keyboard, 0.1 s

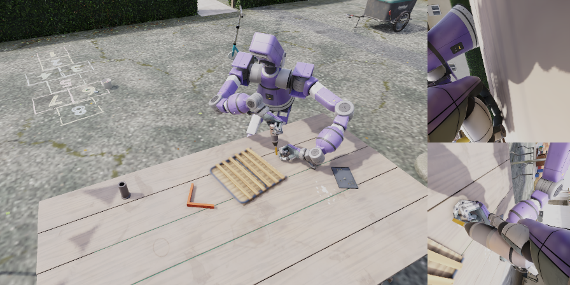R 312 879 1074, 8 63 -78, 95 18 24, 0, tips 70 93 79, 21 41 88, 5 39 75, -13 43 49. L 357 1058 1122, -89 45 -2, 2 0 -100, 0, tips 18 -40 106, 19 -53 107, 6 -44 68, -10 -41 60. Base. Camera 1063, -1 64 76, 100 1 0

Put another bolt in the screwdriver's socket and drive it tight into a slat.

R> d4 r3 s1
